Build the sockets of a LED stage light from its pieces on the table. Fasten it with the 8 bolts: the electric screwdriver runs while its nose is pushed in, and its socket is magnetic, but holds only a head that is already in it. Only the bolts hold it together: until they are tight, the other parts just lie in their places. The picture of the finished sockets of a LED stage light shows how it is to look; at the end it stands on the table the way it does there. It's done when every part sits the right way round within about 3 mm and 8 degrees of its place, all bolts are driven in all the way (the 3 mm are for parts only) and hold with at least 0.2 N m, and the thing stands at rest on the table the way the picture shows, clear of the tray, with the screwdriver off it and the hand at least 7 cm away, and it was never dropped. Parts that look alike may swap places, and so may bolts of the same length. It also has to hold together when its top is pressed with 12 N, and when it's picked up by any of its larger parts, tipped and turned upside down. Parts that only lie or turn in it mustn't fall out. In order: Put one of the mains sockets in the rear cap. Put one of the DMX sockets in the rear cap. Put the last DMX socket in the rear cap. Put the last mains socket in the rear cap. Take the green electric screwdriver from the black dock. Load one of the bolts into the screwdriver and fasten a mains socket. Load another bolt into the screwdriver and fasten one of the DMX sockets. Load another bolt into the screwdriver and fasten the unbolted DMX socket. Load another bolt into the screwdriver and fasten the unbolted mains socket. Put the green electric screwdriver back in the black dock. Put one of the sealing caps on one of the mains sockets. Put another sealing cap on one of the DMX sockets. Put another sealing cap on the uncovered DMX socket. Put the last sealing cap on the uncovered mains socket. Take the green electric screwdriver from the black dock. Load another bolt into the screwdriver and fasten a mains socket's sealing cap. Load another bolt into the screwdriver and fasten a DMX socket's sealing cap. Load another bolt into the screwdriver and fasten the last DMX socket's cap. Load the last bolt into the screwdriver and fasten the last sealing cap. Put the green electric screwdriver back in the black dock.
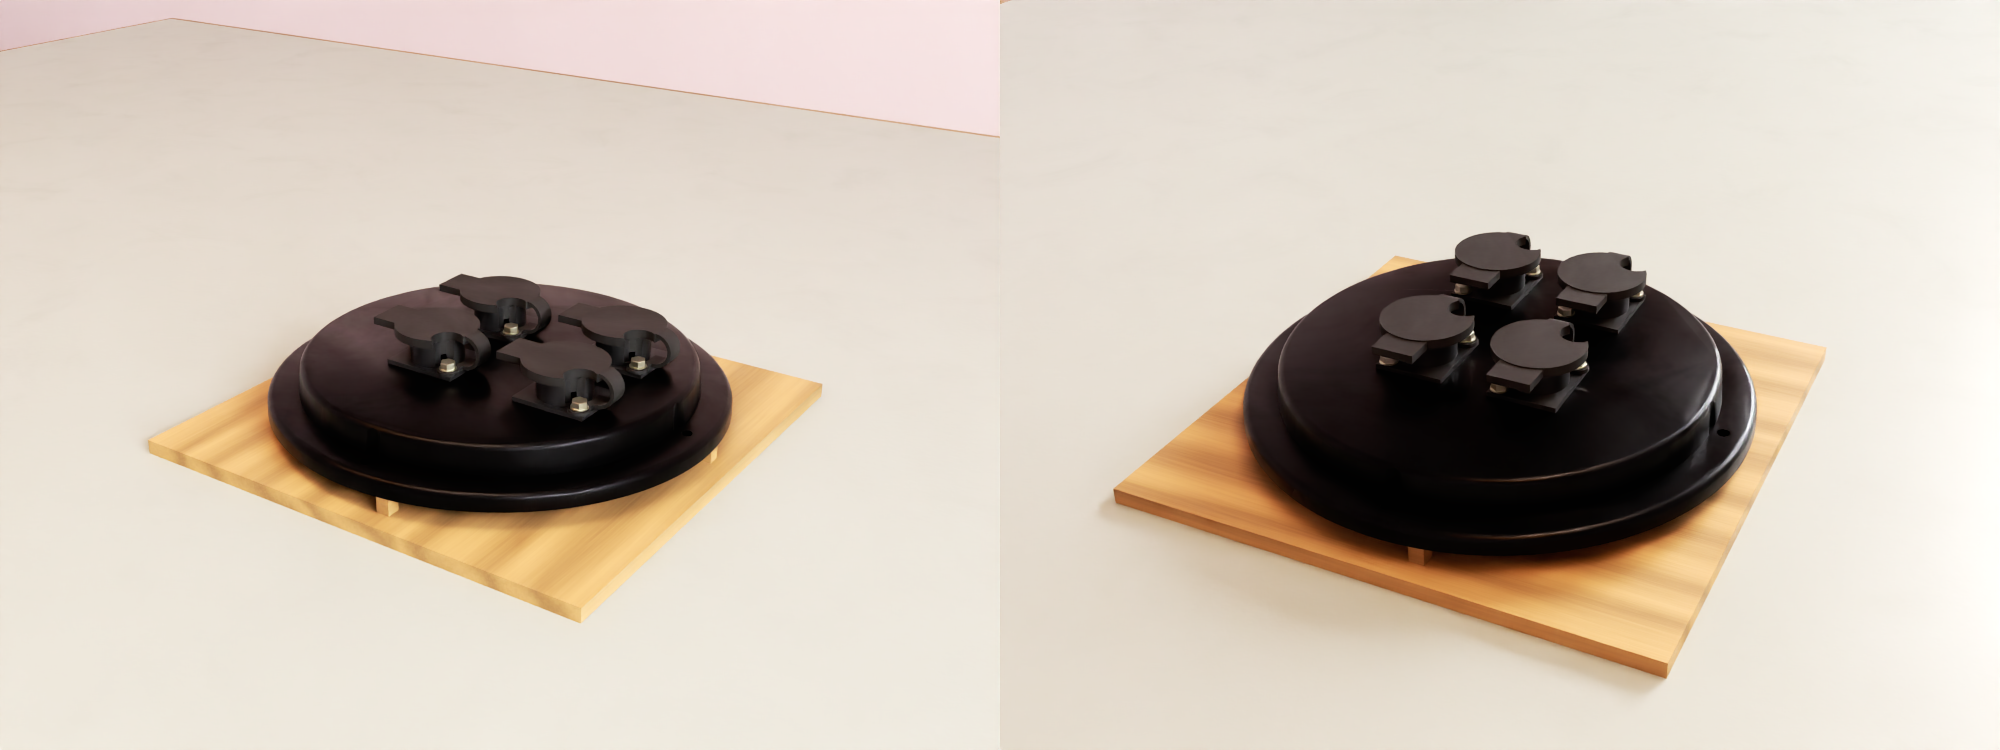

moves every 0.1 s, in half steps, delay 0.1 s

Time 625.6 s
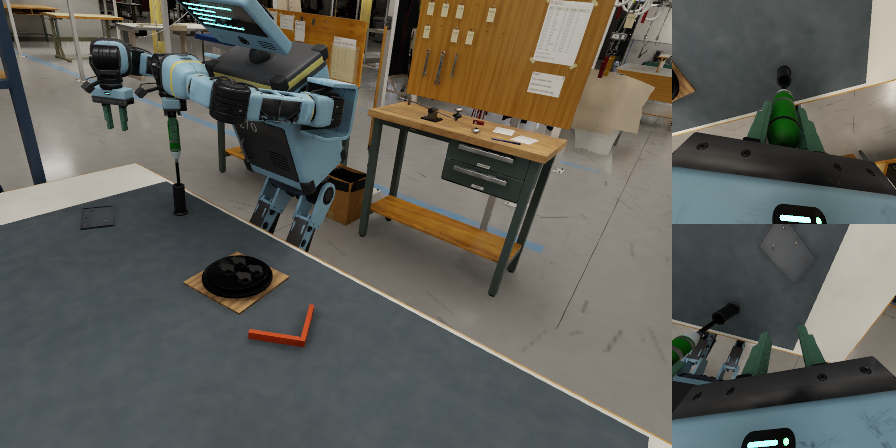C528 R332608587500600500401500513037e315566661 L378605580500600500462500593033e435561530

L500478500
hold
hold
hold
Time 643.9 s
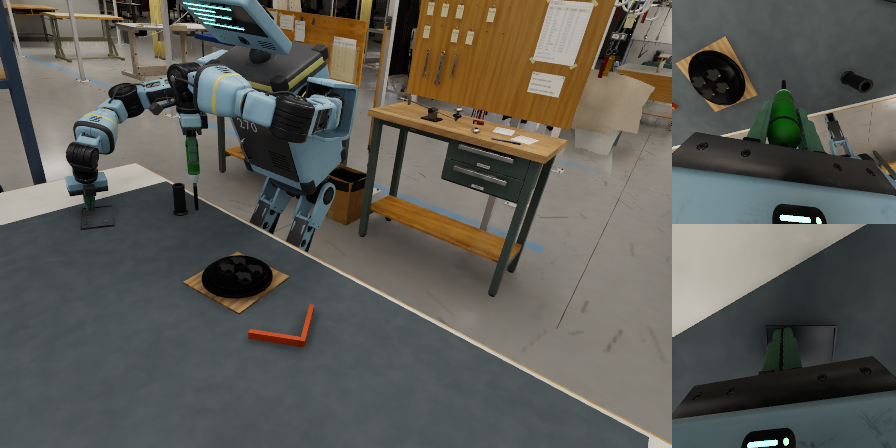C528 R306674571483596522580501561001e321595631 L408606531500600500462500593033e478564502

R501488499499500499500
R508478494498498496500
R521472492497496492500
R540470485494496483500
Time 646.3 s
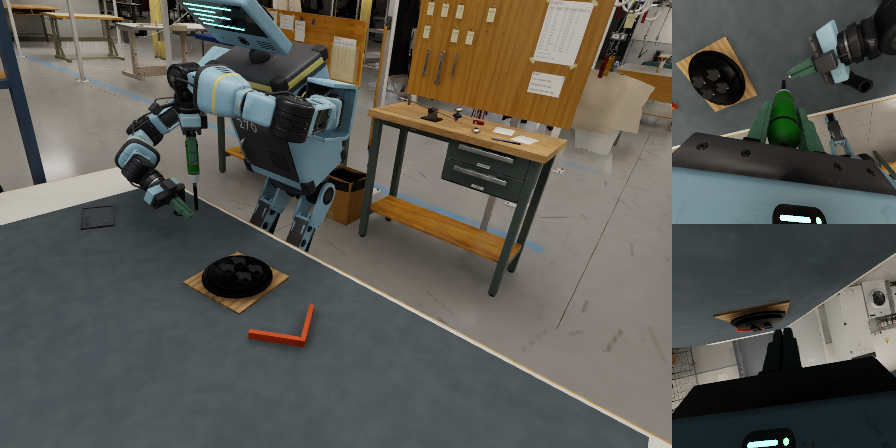C528 R405652532581548466539500592001e338622624 L408606531501600500462500593033e478564502

R515498495499500499500
hold
hold
R500500500
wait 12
R501496501
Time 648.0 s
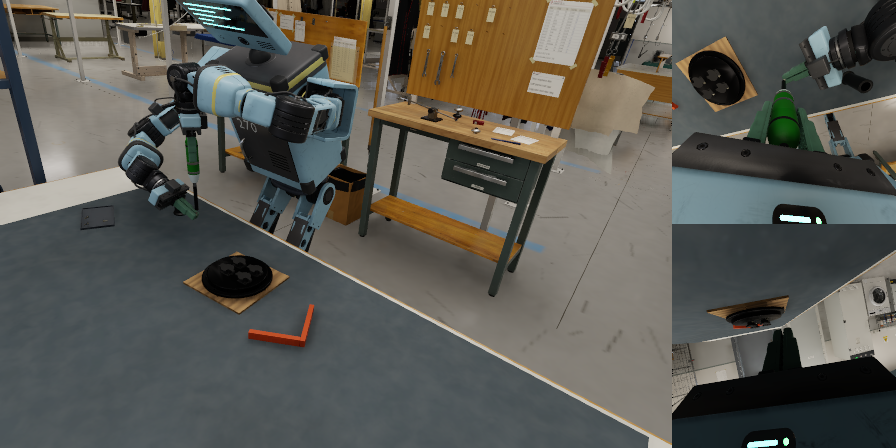C528 R407652531581547466539500592001e338623623 L408606531501600500462500593033e478564502

R501494501
R500492500
R500494500
R501494499
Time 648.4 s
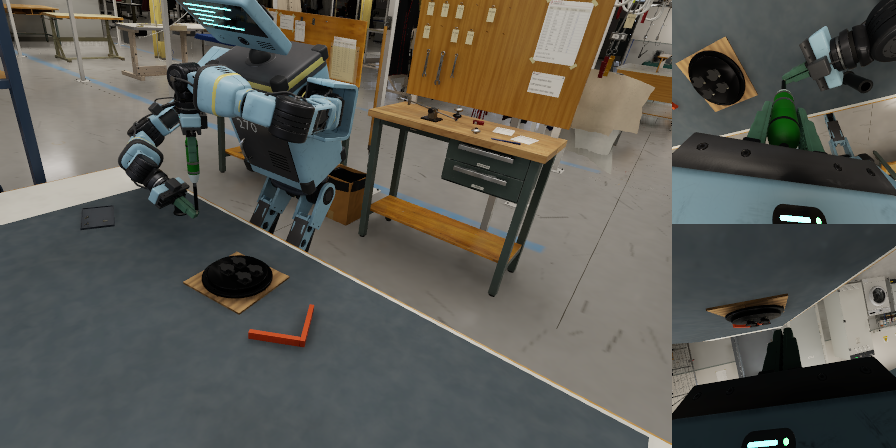C528 R407651531581547466539500592001e338622623 L408606531501600500462500593033e478564502

R501494499
R501492501
R501494501
R501492499
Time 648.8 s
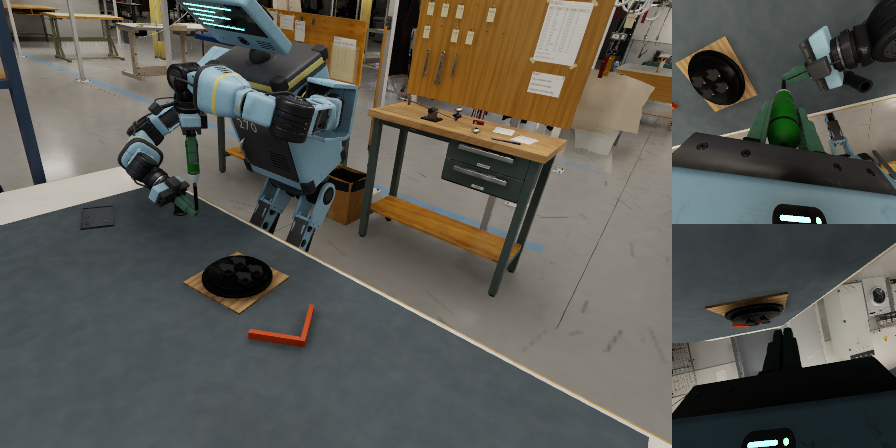C528 R408650531581547466539500592001e338622623 L408606531501600500462500593033e478564502

R501492499
R501492499
R500500500500500500500 L500500500500500500500
hold
hold
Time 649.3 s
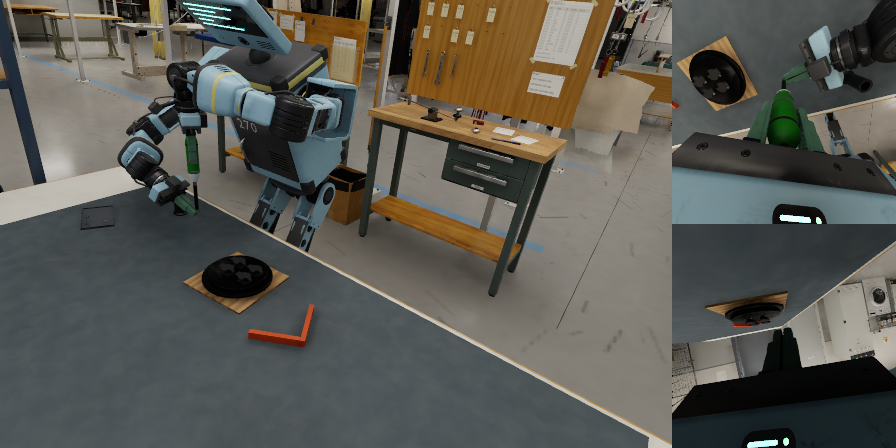C528 R408649531581548466539500592001e338621623 L408606531501600500462500593033e477564502

R499500501
hold
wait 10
L500498500500506500500
R500498500 L499498499500522500500
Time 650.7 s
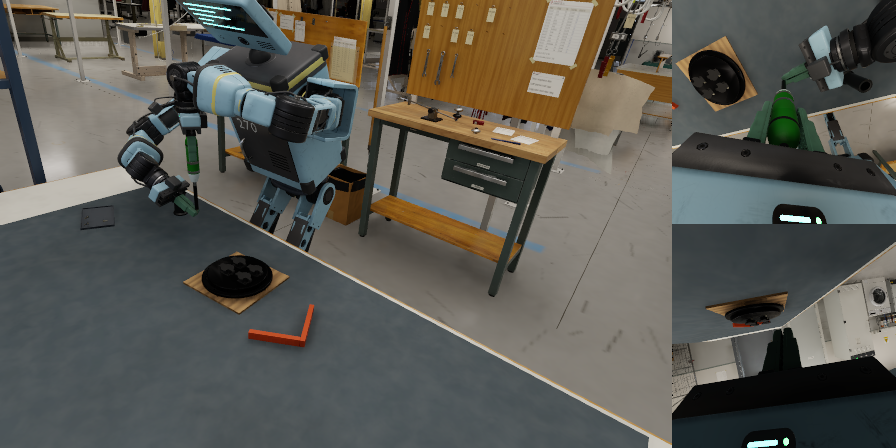C528 R408649531581548466539500592001e338621623 L408606531501600500464500593033e477564502

L499498499500536500500
R500498500 L501500501500540500500
L504500501499542501500
L504500504500542500500
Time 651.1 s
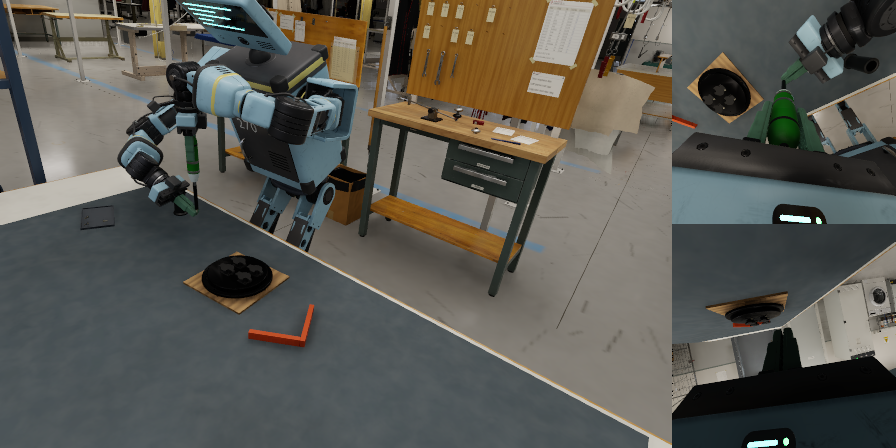C528 R408649531581548466539500592001e338621623 L408606531500600500493500600033e478565502

L503500506499542499500
L500500508499542499500
L497500506501542499500
L496500502501542499500e496500502
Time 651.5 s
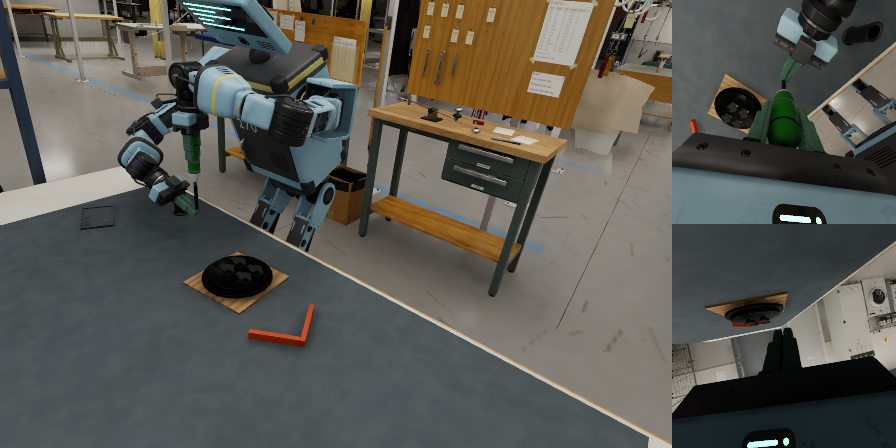C528 R408649531581548466539500592001e338621623 L408606532500600499525501597033e477566502

L496502499503540500500
R500498500 L497500497503540500500
R501500501 L500500497503542500500
L503498500500542500500
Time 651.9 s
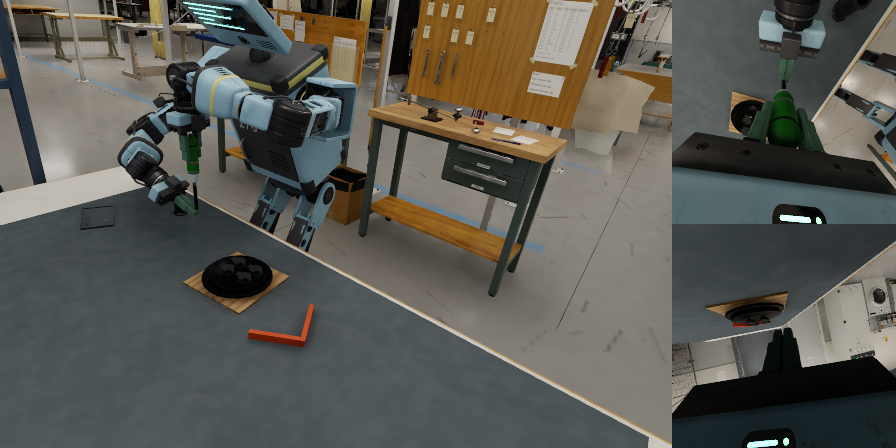C528 R408649531581548466539500592002e338621623 L407606531501600500554499584033e476567502

L503498503499536501500
L503498503499520501500
L501498501500506500500
hold
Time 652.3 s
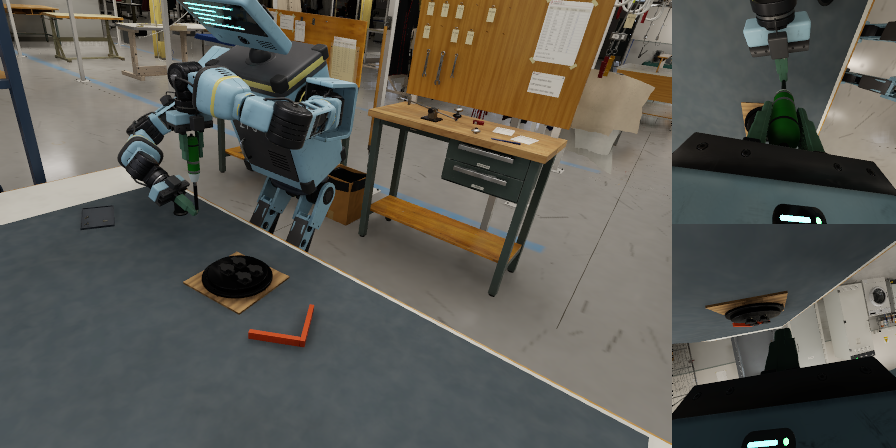C528 R408649531581548466539500592000e338621623 L408606531501600500568500573033e476568502

hold
hold
L500500500
hold
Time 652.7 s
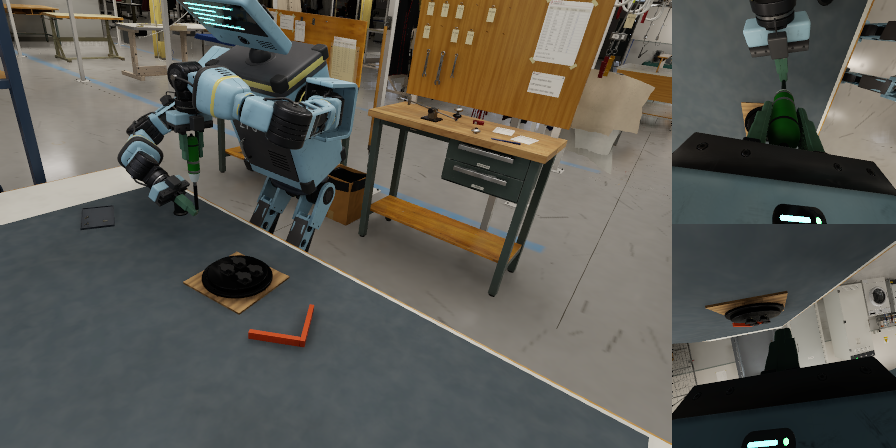C528 R408649531581548466539500592000e338621623 L408606531501600500568500573033e476568502

hold
hold
hold
hold
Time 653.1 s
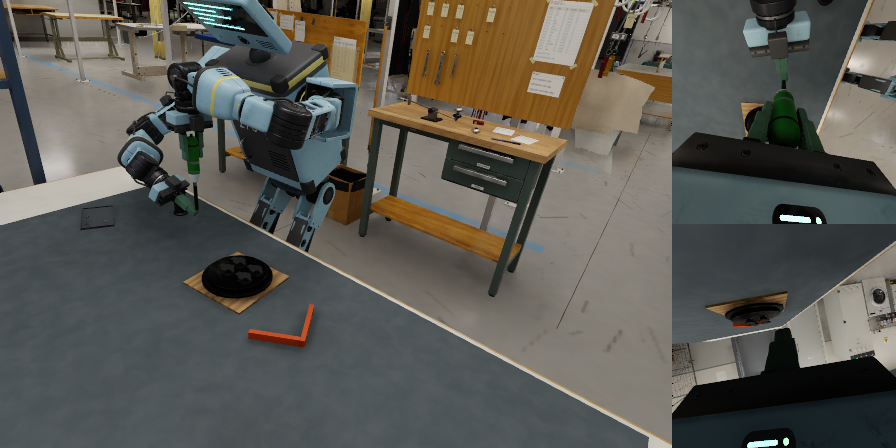C528 R408649531581548466539500592000e338621623 L408606531501600500568500573033e476568502

hold
hold
L500498500500498500500e503492500
R500498500 L500498500500480500500e507472501
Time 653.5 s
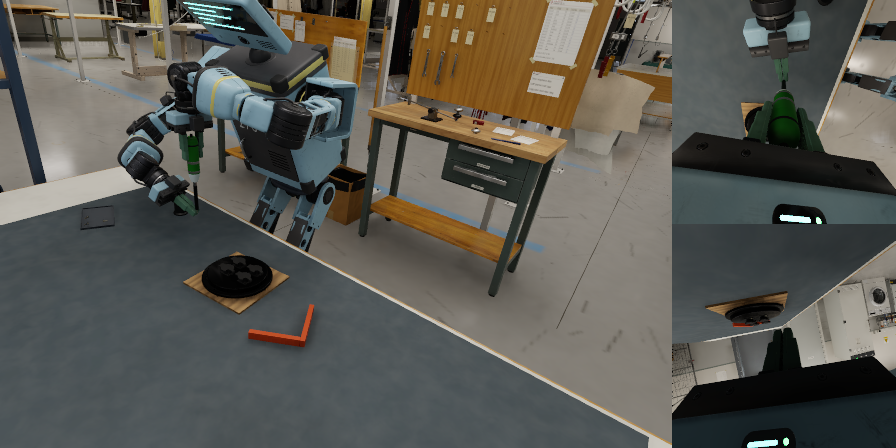C528 R408649531581548466539500592001e338621623 L408606531501600500568500574033e476567502

L499498499500456500500e507466501
R501498501 L499498499500444500500
L500498500500440500500
L499496499499440501500
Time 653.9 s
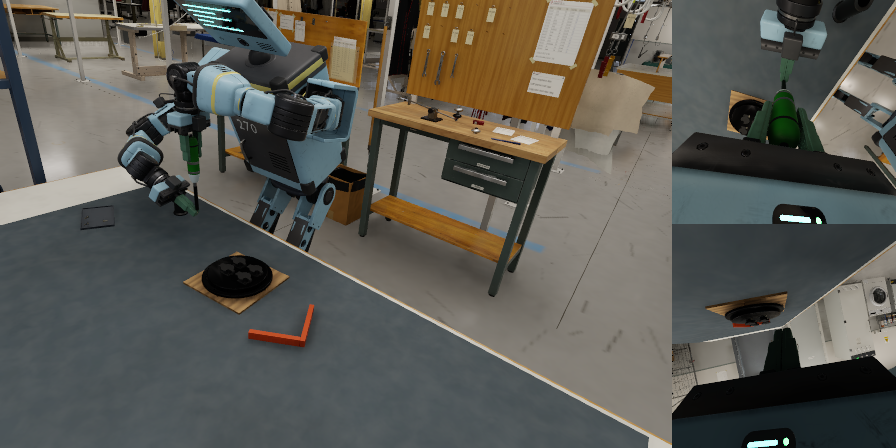C528 R408649531581548466539500592001e337622623 L408605531501600500534500594033e477563502

L499502499500442500500
L500500497500442500500e504490501
L500498500500442500500
R500498500 L500498500500442500500
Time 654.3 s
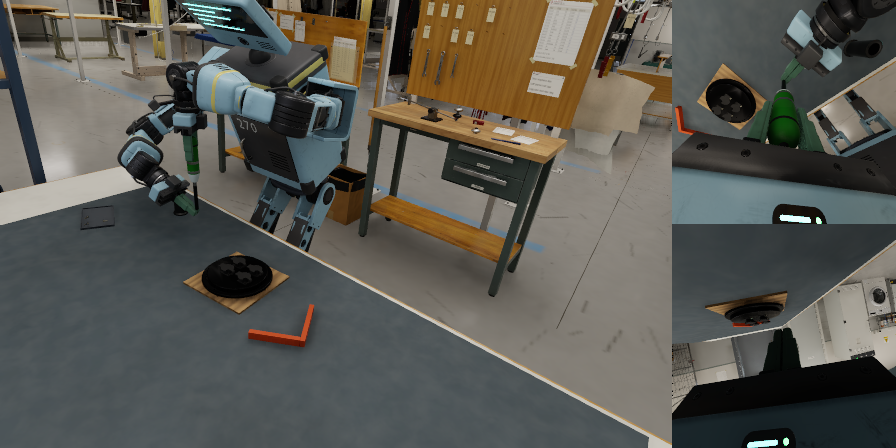C528 R408648531581548466539500592000e338621623 L407605531501600500490500599032e478561502

L500502500500444500500
L499498499499462501500
hold
L500498500
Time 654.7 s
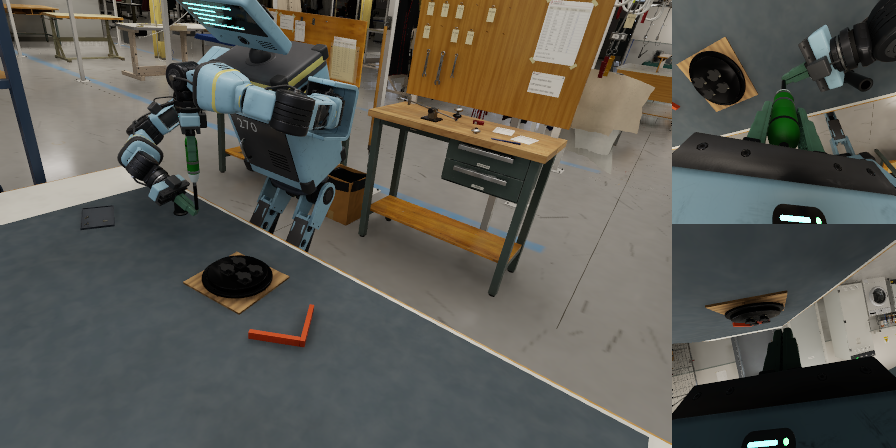C528 R408649531581548466539500592001e338621623 L407606531501600500463500593033e478561502

hold
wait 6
L500498500499498501500
hold
hold
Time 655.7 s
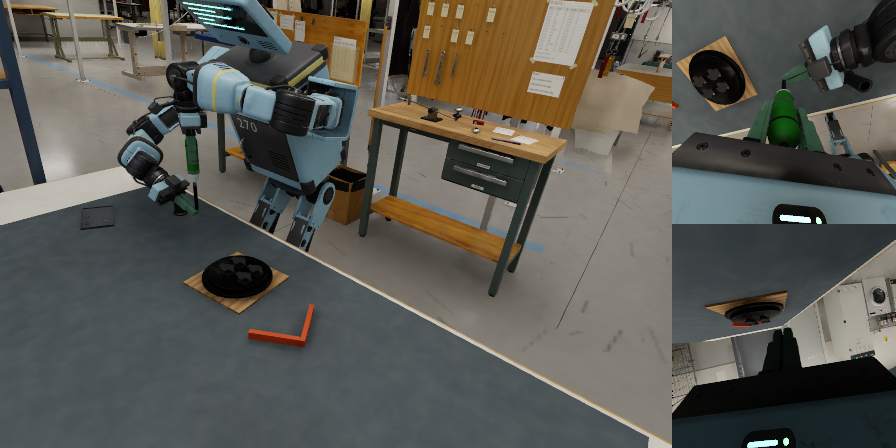C528 R408649531581548466539500592001e338621623 L407606531501600500462500592033e478560502

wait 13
R500500500500500500514
hold
hold
hold
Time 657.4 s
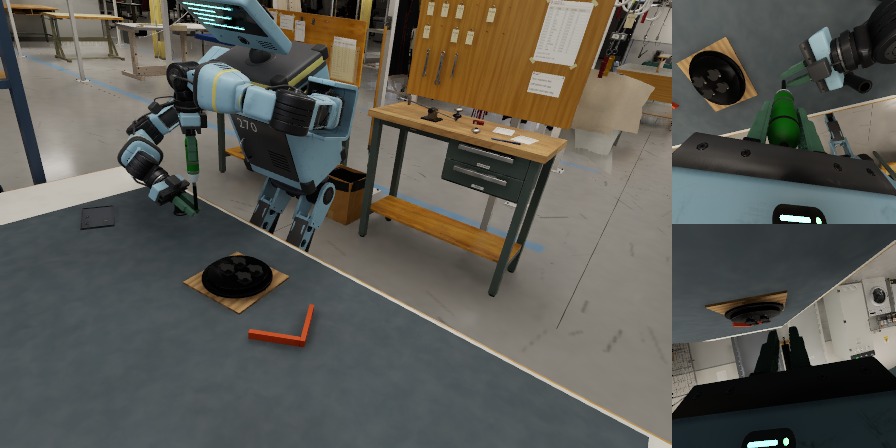C528 R408649531581548466539500592015e338621623 L407606531501600500462501592033e478560502

R499500501
R493498505
R482492508
R471488511499500501500 L501496499
R457486512497498506494 L505494491501500499500
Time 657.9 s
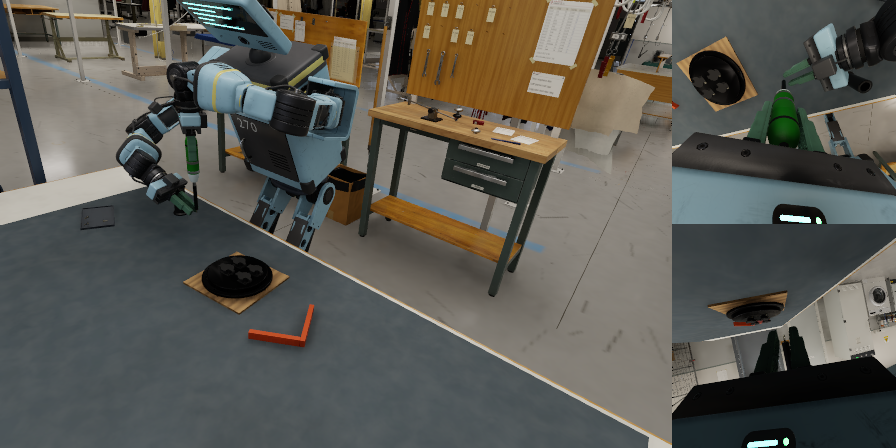C528 R404647533581548465539501592015e336620625 L408605531501600500462500592033e478560502

R440490513495496514500 L512494481
R426494513491494524500 L521498465503500500500
R417502514489490536500 L532502448e548504489
R410510513486486544500 L542506433503500500500
